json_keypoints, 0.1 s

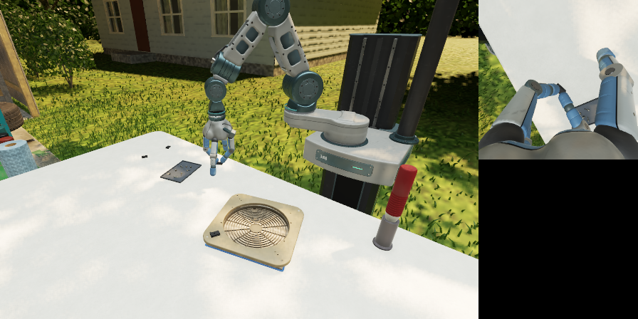R 330 -349 77, -2 0 -100, 51 -86 -2, 5, tips 0 -10 157, 97 0 156, 0 14 157, -98 0 156. Base. Camera 928 265 523, -67 -58 -47, -65 76 0
{"arm": {"points": [332.8, -349.9, 196.5, 323.8, -338.7, 76.7, 336.3, -360.1, 76.4], "thumb": [0.0, -9.9, 156.6], "index": [97.1, 0.0, 155.8], "middle": [0.0, 14.0, 157.4], "ring": [-97.6, 0.0, 155.5]}, "base": [0.0, 0.0, 0.000]}

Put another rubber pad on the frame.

{"arm": {"points": [340.3, -300.1, 194.4, 331.1, -290.3, 74.7, 342.7, -306.6, 74.2], "thumb": [0.0, -0.4, 151.6], "index": [97.2, 0.0, 155.8], "middle": [0.0, -3.6, 147.6], "ring": [-98.0, 0.0, 155.5]}}
